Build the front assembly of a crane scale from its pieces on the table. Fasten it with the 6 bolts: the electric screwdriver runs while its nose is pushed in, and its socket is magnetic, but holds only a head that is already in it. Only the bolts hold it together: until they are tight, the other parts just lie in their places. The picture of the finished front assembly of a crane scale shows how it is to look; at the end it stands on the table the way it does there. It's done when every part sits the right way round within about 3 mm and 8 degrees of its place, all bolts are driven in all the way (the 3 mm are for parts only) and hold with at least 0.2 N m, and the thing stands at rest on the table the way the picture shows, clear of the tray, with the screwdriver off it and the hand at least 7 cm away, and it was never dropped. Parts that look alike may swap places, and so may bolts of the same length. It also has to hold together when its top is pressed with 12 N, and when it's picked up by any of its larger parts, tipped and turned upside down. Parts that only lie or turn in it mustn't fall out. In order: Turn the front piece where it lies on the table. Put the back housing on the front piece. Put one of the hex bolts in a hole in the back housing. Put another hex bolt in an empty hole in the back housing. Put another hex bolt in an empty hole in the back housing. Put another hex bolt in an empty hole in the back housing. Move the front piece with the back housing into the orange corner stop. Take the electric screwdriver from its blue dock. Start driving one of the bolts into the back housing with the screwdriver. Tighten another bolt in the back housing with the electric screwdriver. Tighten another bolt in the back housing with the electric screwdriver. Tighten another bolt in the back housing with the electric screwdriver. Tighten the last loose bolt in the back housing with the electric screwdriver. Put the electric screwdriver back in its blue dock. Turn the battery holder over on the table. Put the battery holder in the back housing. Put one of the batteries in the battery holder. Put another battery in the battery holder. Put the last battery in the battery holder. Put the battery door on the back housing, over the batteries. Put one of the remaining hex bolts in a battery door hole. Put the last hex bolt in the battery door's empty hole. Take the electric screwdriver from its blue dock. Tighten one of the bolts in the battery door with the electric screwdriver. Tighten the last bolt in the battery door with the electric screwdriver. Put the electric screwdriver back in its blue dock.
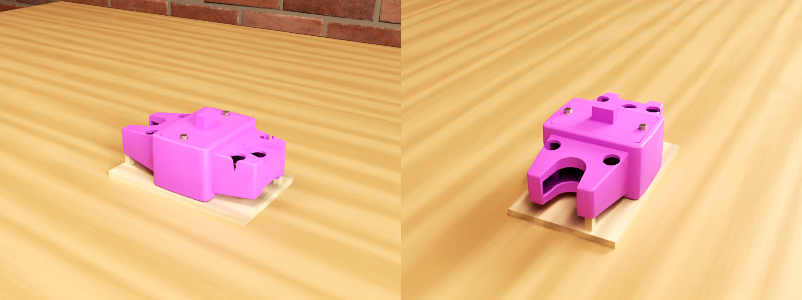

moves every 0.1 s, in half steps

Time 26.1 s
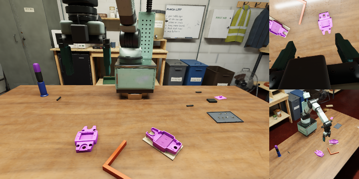C523 R472525341501600500400501494094e487434415

hold
hold
hold
hold
hold
hold
hold
hold
hold
R500500500
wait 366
R503496501500502500500
R518480504500508500500
R539462508500516500500
R563462513500532500500
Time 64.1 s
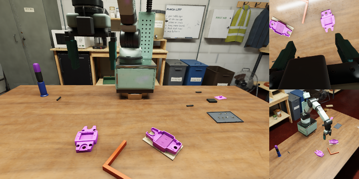C523 R478520343501600500400501503094e489432417

R586474518500548500500
R598494522500558500500
R602510521500564500500
R601524519500570500500
R594534515500572500500
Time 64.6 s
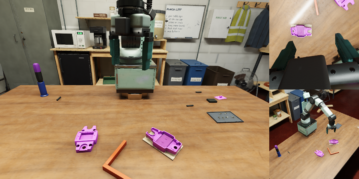C523 R503521348500600500417500556094e502429422

R589548513500574500500
R582560513499576498500
R575570511499576498500
R565574510500576500500
R558582510500576500500
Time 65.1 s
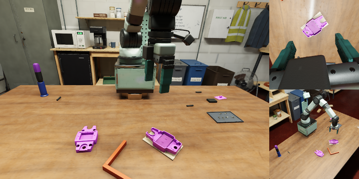C523 R522536351500600500466500594094e515433419

R549586507500574500500
R539594508500574500500
R532598508500574500500
R528598508499572498500
R523596505497566499500
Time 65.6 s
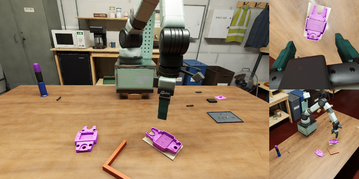C523 R533564353501600500538499592094e528445410

R518596504498558501500
R516590503500548500500
R509580501500536500500
R502564499500522500500
R500536500500512500500
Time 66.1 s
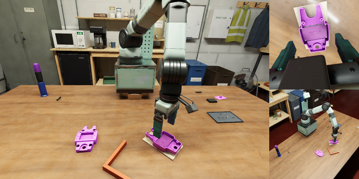C523 R535584353500600501567500574094e537459402

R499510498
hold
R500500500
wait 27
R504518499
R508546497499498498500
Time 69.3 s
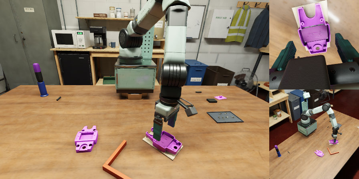C523 R536587353500600500568499573094e537461401

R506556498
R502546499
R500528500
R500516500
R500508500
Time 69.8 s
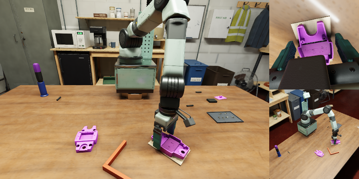C523 R536596353501600500567499574094e537468396

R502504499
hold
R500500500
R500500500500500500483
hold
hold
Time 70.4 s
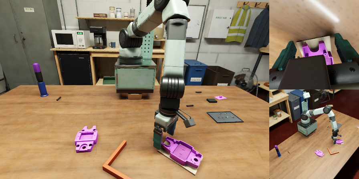C523 R536597353501600500567499574084e537469396

hold
hold
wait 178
R500492500500500500517
R503472497
R511452490
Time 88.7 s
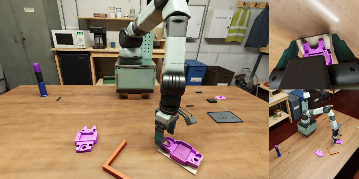C523 R537593352501600500567499574088e537467397

R528440476498498501500
R540446463500496500500
R548462454501494502500
R548486454
R542506461500498500500
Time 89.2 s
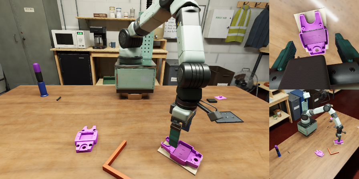C523 R548583342500600500565500576094e543467401

R527514472
R515510487
hold
hold
hold
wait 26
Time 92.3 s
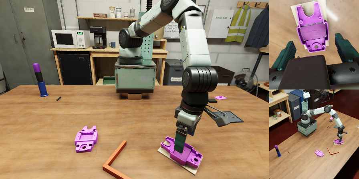C523 R550585340501600500565500576094e544471399

R499520498
R499548496
R499556498
R499542498
R499526498
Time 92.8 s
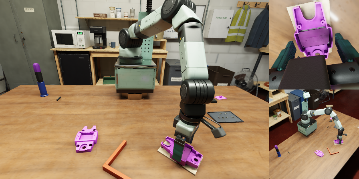C523 R550595339500600500565500576094e544478396

R497518499
R500508500
R500502500
R500500500
R500500500500500500483
hold
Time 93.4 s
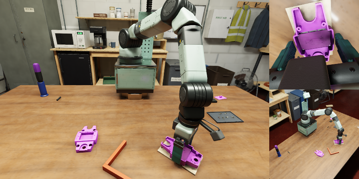C523 R550597339501600500565500576094e544479396

R500500500
hold
hold
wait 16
R500496500500498500500
R500478500500494500500
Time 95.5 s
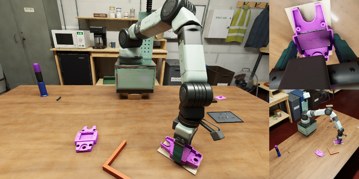C523 R550597339501600500565500576085e544479396

R502458499500484500500
R503454501500464500500
R503464503500444500500
R503474503500434500500
R503482503502434499500
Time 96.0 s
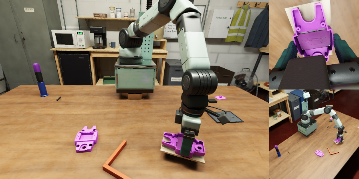C523 R551587340501600500527500596085e541471397

R501504504502444499500
R501520502500458500500
R501522502500476500500
hold
hold
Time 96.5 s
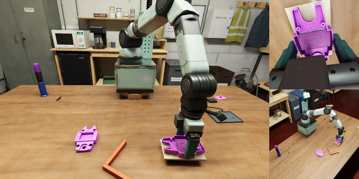C523 R551590340501600500501500600085e539472395

hold
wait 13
R500502500
R500512500
R500520500
R501524502
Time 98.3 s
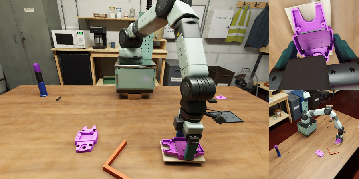C523 R551592340501600501501499600085e539474395

R503520501
R501516502
R500508500
hold
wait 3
R500500500
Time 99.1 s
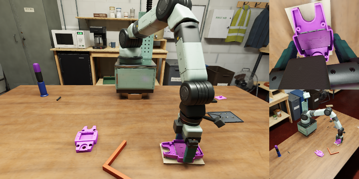C523 R551596340501600500501500600085e539477394

R500502500
R500504500
R500504500
R500504500
R500504500
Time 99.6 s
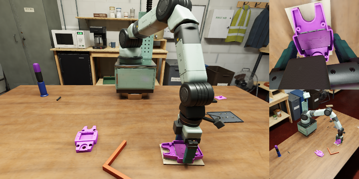C523 R551597340501600500501500600085e539477393

R501506502
R499506503
R500500500
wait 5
R500500500500500500514
R499500503
hold
hold
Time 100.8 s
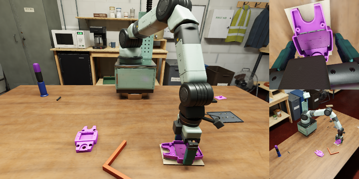C523 R551597341501600500501500600094e539477394

hold
R502496499
R502492499
R500480500
R500466500
R500468500
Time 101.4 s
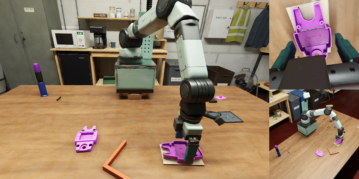C523 R551594341501600500501500600094e539474395

R500486500
hold
hold
hold
R500500500
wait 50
R491486503500502500500
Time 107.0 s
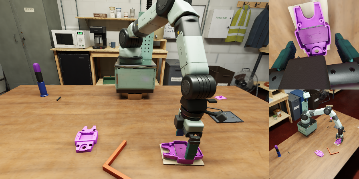C523 R551591341501600501501499600094e539473395

R473462509500508500500
R448450513500518500500
R420452514500530500500
R404462515500538500500
R398470515500544500500
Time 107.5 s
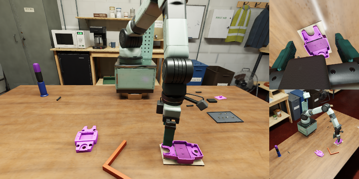C523 R533579344501600500525500597094e531461398

R401480518500546500500
R398486517501548502500
R394490517503550501500
R392496513502552499500
R391500513500554500500
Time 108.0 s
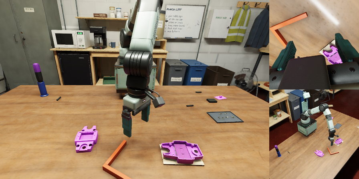C523 R505577348501600500565499576094e520455398

R392502517501552502500
R391502522501552502500
R391502522500552500500
R397506520500548500500
R394514518500546500500
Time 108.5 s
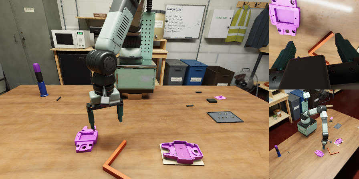C523 R479577353501600500591499542094e507454395

R398522517500542500500
R404526515500536500500
R424536513501528502500
R446546508499520503500
R473538503498512501500
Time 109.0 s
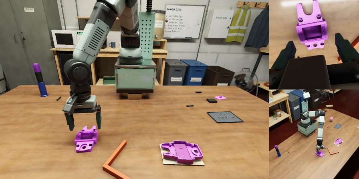C523 R457587356500600499599500512094e494462390

R490518501
hold
hold
R500500500
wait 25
R500510500
R499540503502498499500
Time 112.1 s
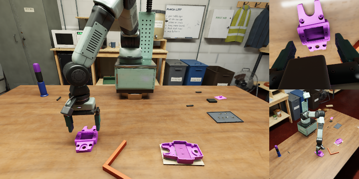C523 R456588356500600499599500511094e492464389

R500562506
R501554504
R503532501
R500516500
R499510498
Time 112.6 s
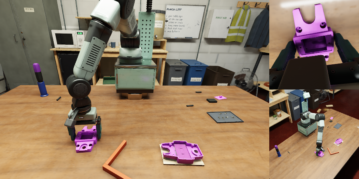C523 R456600357501600500599499512094e489472385

hold
R500502500
R500500500498500501483
hold
hold
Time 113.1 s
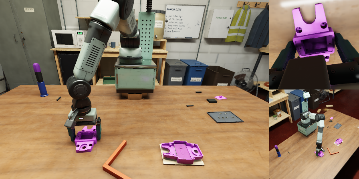C523 R456601357500600499599500512094e488472385

hold
hold
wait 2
R500500500503500501504
hold
R500500500500500500500
